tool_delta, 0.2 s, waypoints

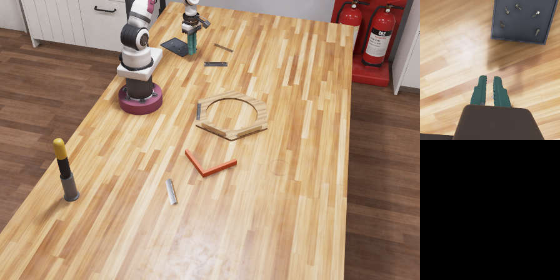R -55 1052 1769, 3 100 -2, 67 -1 74, 10. Camera 1107, 1 66 75, 100 -2 0

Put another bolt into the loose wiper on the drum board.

R548519500498501462500
